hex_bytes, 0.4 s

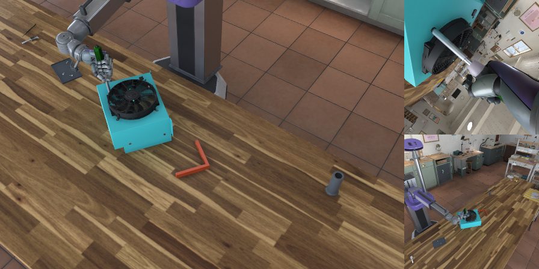R -348 1079 1149, 32 7 -95, 94 11 33, 0, tips 35 64 102, 19 32 75, 6 29 74, -8 27 69, -19 29 64. Base. Camera 1344, 0 77 63, 100 0 0

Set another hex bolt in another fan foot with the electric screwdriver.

7F67E8805800800800FFF800800800800800800800800800800800800800800800800800800
